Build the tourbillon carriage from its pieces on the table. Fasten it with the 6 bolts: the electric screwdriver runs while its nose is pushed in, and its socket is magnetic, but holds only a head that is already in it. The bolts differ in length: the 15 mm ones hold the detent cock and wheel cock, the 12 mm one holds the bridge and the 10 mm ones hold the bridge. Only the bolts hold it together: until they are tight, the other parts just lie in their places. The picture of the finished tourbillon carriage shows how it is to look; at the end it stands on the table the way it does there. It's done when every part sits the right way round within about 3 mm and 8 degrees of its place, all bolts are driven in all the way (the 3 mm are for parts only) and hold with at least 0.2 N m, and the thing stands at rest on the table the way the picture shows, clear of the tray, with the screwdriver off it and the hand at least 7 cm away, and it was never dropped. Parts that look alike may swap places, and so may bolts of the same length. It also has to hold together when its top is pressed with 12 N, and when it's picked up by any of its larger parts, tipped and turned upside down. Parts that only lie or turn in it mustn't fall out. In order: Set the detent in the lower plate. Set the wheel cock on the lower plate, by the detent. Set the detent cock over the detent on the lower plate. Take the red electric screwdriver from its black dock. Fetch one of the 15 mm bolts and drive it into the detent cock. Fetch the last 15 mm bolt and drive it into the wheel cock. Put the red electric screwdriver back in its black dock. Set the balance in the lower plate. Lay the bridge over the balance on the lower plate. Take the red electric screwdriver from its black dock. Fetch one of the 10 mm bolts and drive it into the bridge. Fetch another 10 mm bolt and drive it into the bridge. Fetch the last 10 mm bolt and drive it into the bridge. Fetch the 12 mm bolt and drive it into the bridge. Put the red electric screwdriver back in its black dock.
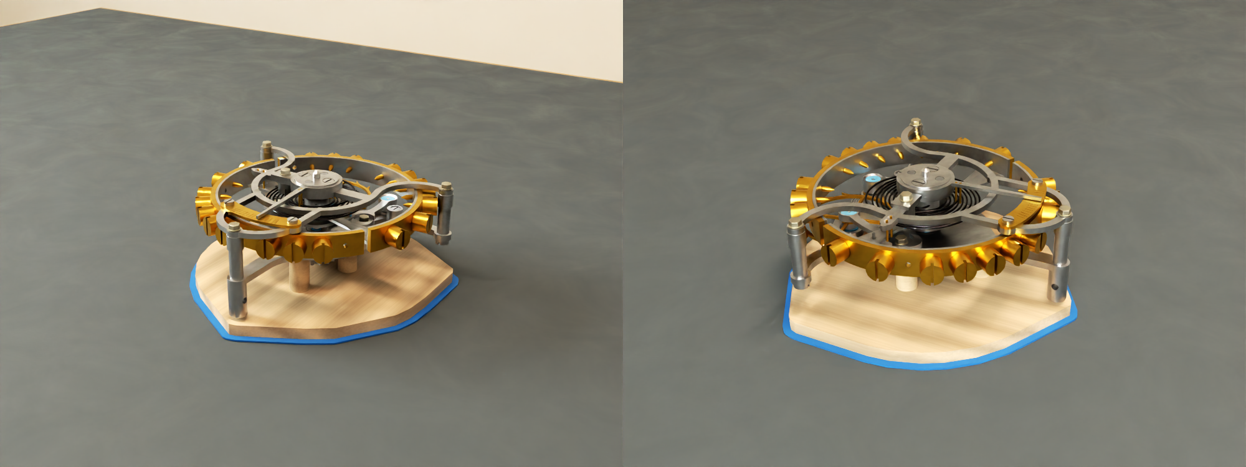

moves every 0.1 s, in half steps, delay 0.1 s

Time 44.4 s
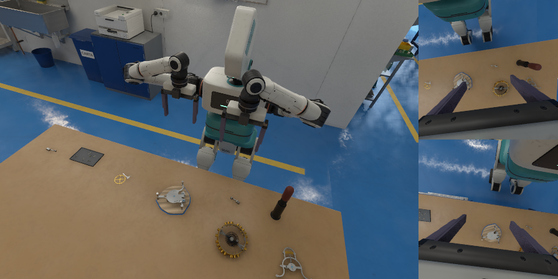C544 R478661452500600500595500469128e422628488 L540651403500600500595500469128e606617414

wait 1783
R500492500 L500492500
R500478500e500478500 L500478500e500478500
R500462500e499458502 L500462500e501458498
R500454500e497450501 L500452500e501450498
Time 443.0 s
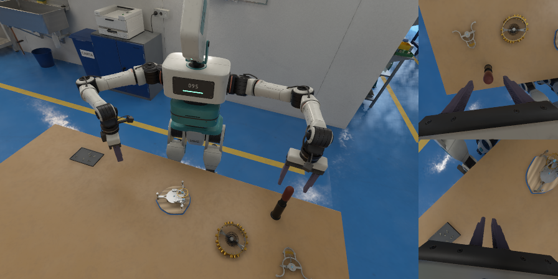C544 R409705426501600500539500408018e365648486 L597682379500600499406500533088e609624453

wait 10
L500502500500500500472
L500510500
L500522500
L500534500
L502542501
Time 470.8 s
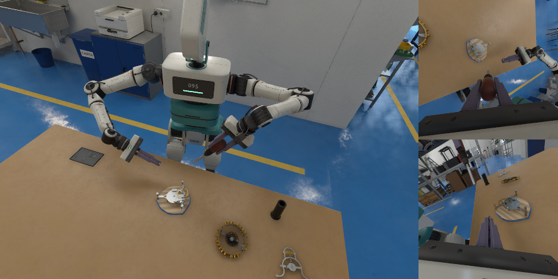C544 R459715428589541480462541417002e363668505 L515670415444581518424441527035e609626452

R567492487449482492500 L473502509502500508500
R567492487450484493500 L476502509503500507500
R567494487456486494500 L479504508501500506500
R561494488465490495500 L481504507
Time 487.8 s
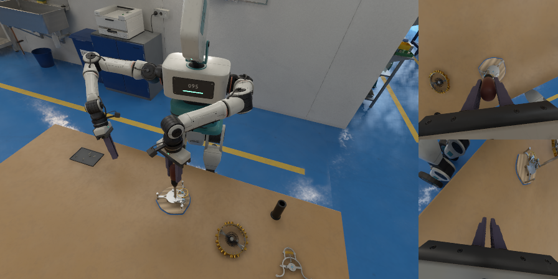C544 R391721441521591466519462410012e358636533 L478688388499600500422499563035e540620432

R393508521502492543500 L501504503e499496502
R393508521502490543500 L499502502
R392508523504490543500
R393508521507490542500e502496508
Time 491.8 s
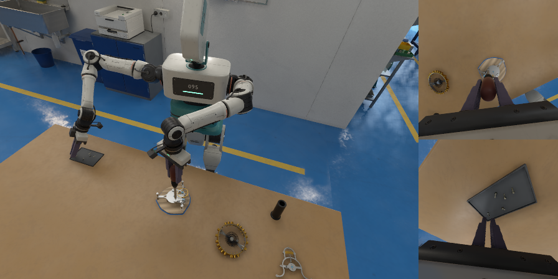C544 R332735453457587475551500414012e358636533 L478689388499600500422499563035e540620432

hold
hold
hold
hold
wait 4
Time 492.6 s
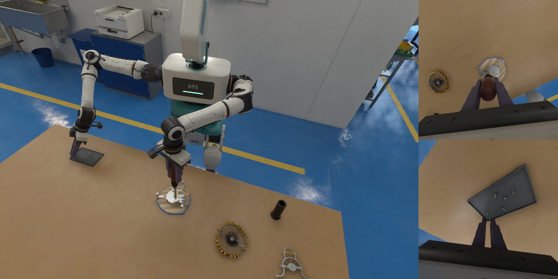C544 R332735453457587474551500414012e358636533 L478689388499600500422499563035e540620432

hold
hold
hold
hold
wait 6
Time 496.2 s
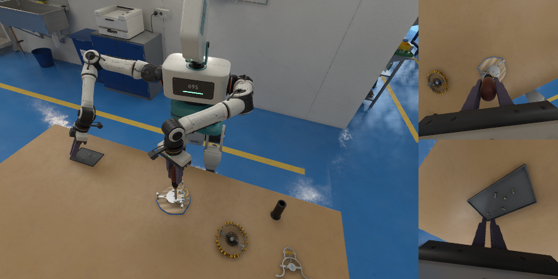C544 R332735453457587474551500414012e358636533 L479691388499600500422499563035e540620432

hold
hold
hold
L499500502
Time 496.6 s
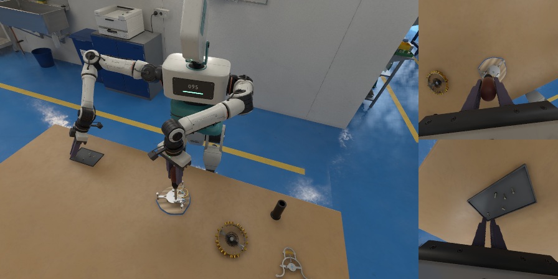C544 R332735453457587474551500414012e358636533 L479691388499600500422499563035e540621432

L499502502
L500502500
L500502500
L500502500
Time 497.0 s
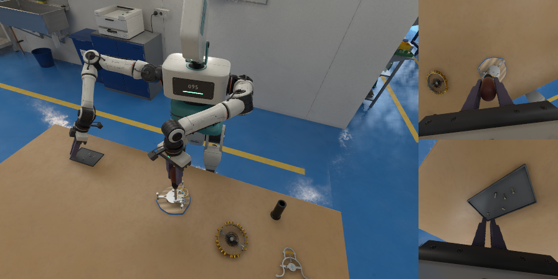C544 R332735453457587474551500414012e358636533 L479692388499600500422499563035e540621431

L500502500
hold
L500502500
L500504500
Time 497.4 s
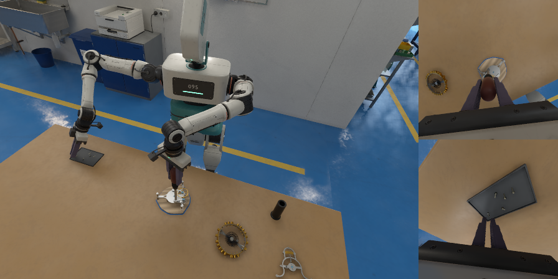C544 R332735453457587474551500414012e358636533 L479693388499600500422499563035e540621431

L500504500
L500500500
hold
hold
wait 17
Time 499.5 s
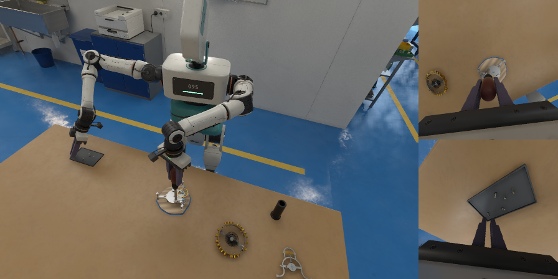C544 R332735453457587474551500414012e358636533 L479693388499600500422499563035e540622431

hold
hold
hold
hold
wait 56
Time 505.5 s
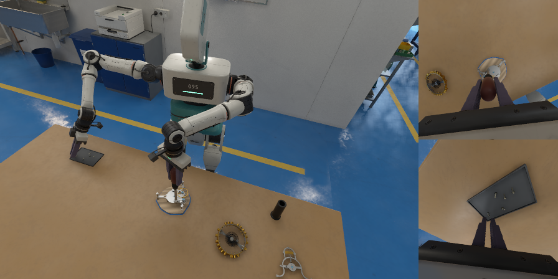C544 R332735453457587474551500414012e358636533 L479693388499600500422499563035e540622431

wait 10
L500504500
L500508500
L500510500
L500510500
L500510500
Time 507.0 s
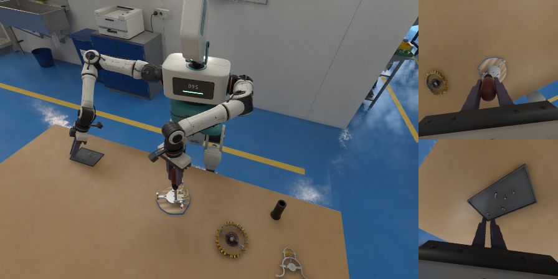C544 R332735453457587474551500414012e358636533 L479694388499600500422499563035e540622431

L500510500
L500510500
hold
hold
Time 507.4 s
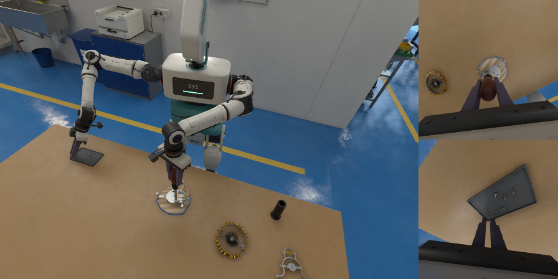C544 R332735453457587474551500414012e358636533 L479694388499600500422499563035e540622431

hold
hold
L500510500
hold
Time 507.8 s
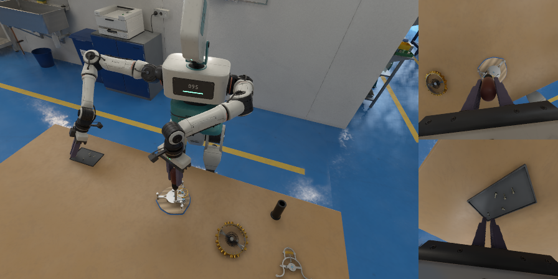C544 R332735453457587474551500414012e358636533 L479694388499600500422499563035e540622431

L500512500
R500502500500492500497
R501506498500478500506
R501508498500470500500
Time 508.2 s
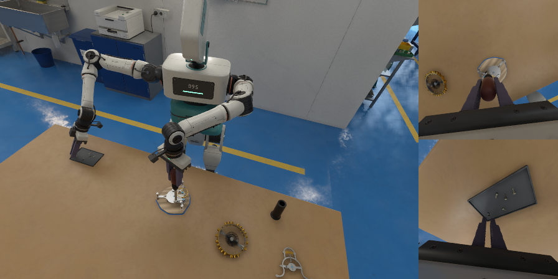C544 R332736453458587472555500417011e358636534 L479694388499600500422499563035e540622431

R501508498500468500500 L500512500
R501510498500476500500
R500510500
R500508500500498500500 L500512500
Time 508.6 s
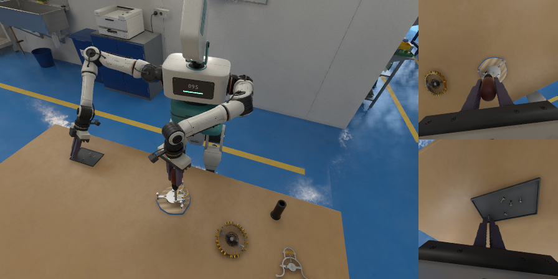C544 R332738453464587465570500429008e359633535 L479695388499600500422499563035e540622431

R501508498
L500512500
L500514500
R501502498500500500497
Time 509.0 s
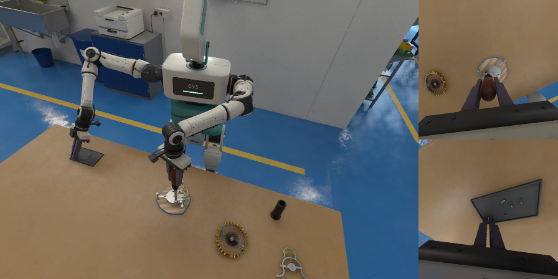C544 R333739453465587465571500429008e359633535 L479695388499600500422500563035e540622431

hold
hold
hold
hold
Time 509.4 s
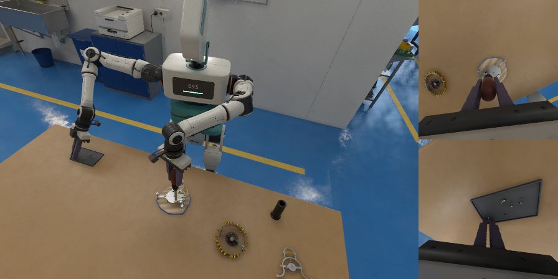C544 R333739453464586464571500429002e359633535 L479695388499600500422499563035e540622431

R498504499501500498497
L500514500
R498502499500500500500
R498502499500500500504
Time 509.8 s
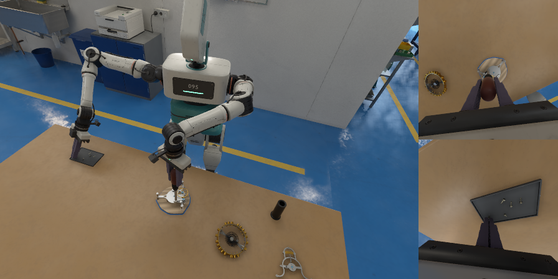C544 R333739453465587465571500429001e359633535 L479695388499600500422499563035e540622431

hold
hold
hold
hold
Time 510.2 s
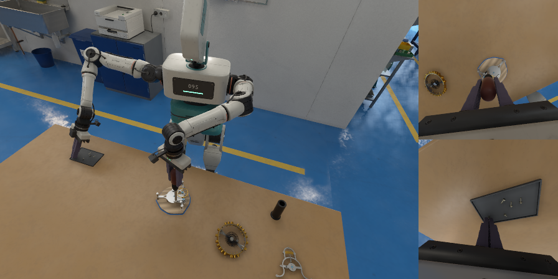C544 R333739453465587465571500429002e359633535 L479695388499600500422499563035e540623431

L500514500
hold
hold
hold
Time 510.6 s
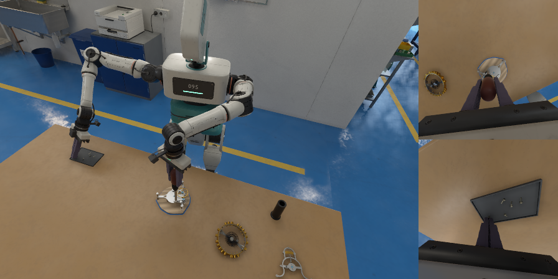C544 R333739453465587465571500429002e359633535 L479695388499600500422499563035e540623431

hold
hold
hold
hold
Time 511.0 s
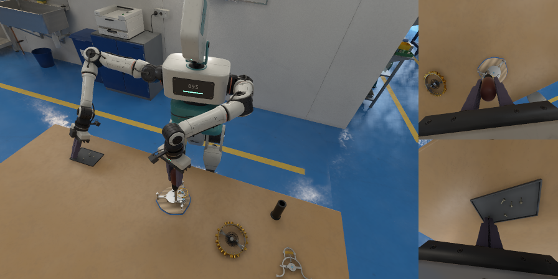C544 R333739453465587465571500429002e359633535 L479695388499600500422499563035e540623431

L500514500
hold
hold
hold
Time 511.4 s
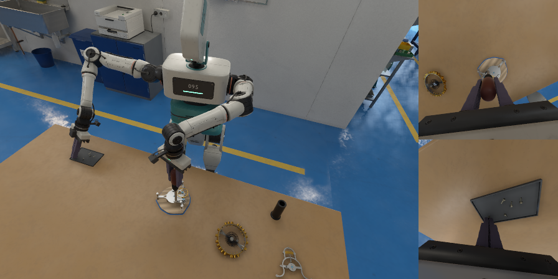C544 R333739453465587465571500429002e359633535 L479696388499600500422499563035e540623431

hold
hold
hold
hold
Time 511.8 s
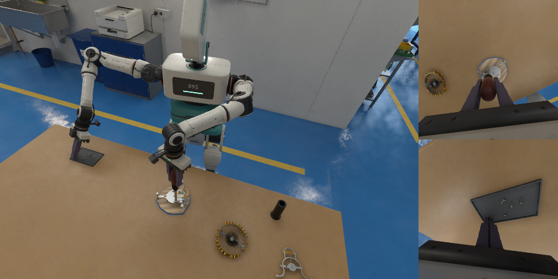C544 R333739453465587465571500429002e359633535 L479696388499600500421499562035e540623431

L501514498
hold
hold
hold
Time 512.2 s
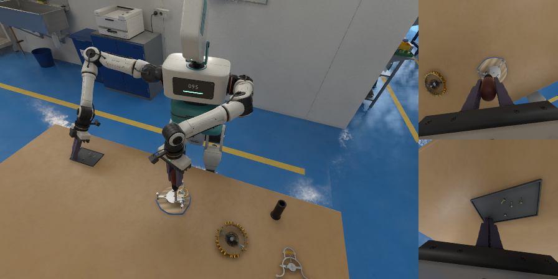C544 R333739453465587465571500429002e359633535 L479696388499600500422499563035e540623431

hold
R500496500 L500504500
R500484500 L500486500
R499468497 L500464500
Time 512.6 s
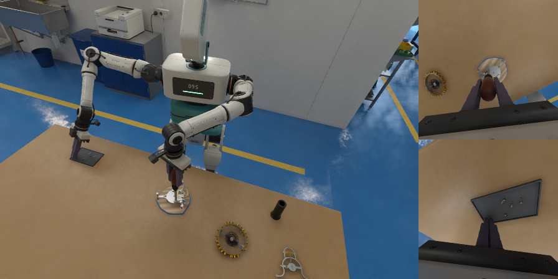C544 R332737453465587465571500429002e359632536 L479694388499600500422499563035e540622431

R501458498e506484518 L502444501
R502458501 L501436503
R500464500 L502448504
R500476500 L503466502
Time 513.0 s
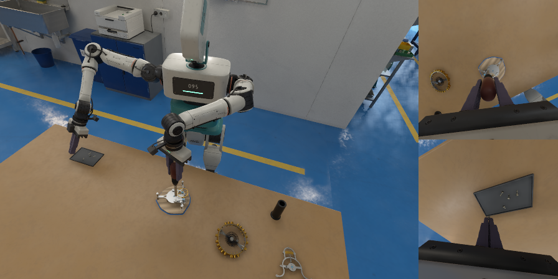C544 R333729453465587465571500429002e360629538 L479684389499600500422499563035e540618432

L502484501
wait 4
R500500500
hold
hold
hold
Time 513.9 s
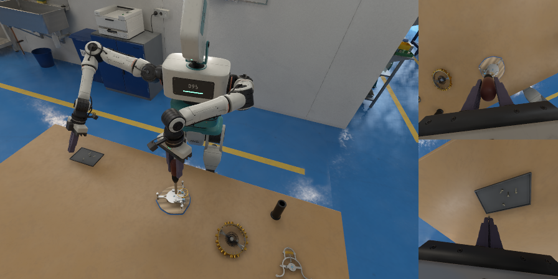C544 R333727453465587465571500429002e361627539 L479681389499600500422499563035e540616433

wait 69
R500498500
R510484499 L500492500
R525466497499502494500 L502488501
R553464490497506486500 L501484506
R582474485498508477500 L500482507
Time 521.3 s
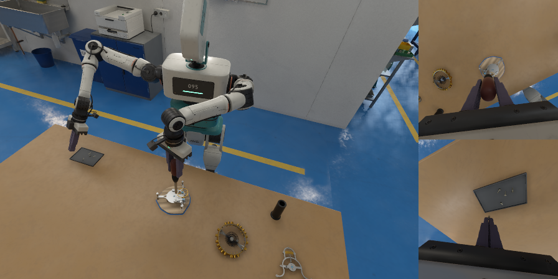C544 R337722452467588465570497428002e362625541 L479679389499600500422499563035e540615433

R600486479497512470500 L501480510
R609494475496516465500 L502478515
R612496475497516463500 L502478523
R611496477497516463500 L503480530
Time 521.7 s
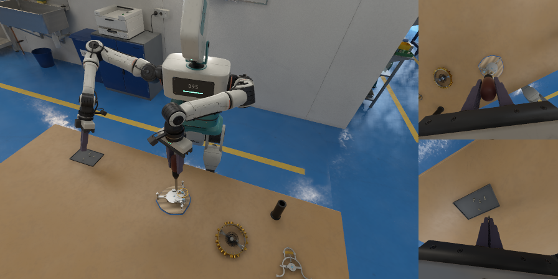C544 R359719447484592465559480422002e360628539 L480675392499600500422499563035e542612434

R611498477500516462500 L505480534
R611500477501516463500 L504480535500498500500
R612498478502516462500 L505482538
R612496478504516463500 L505484538
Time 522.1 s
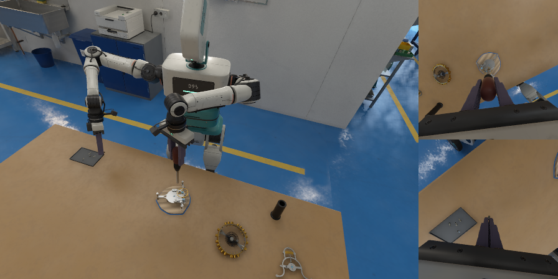C544 R384719442506594466541466415002e358635534 L480671399499600499422500562035e548608435

R611496479506514464500 L504484540
R610496478506514464500 L504484540
R611494477509516463500 L505486538501498498500
R612494478510516464500e501550449 L504488535
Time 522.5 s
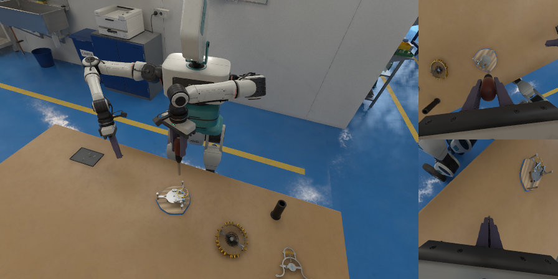C544 R409718437528591468520462410002e357647524 L481668408499600499422500562035e551605437

R611494479512514465500 L503488533e515494502
R610494481513514463500 L503490533
R610494481515514464500e513550445 L502492532
R609490480517514466500 L501490529
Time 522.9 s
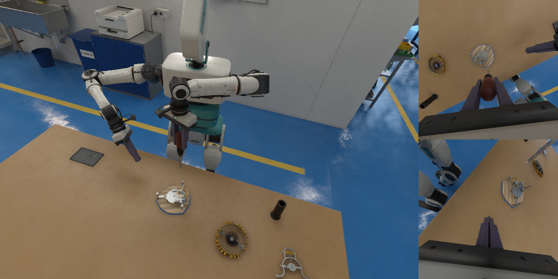C544 R434717433549583473500469405002e359659512 L482666415500600500421500561035e554603438

R609490480517512466500 L502492527
R609490480517512466500 L502494523
R606490481517510468500 L504494521500498500500
R600490482518508471500 L504496521
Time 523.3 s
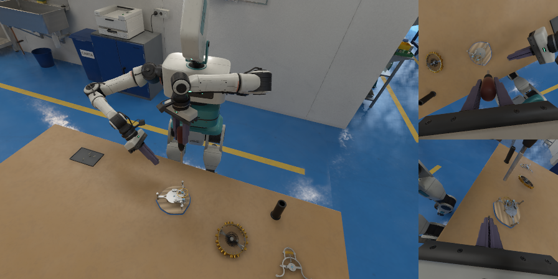C544 R455715429564573477486482403002e363668502 L483665420500600500421500561035e555602439

R589492482515508476500 L501500517
R575494485510506483500 L501502514
R557496488506502490500 L501504510
R543496491504502493500 L501506506
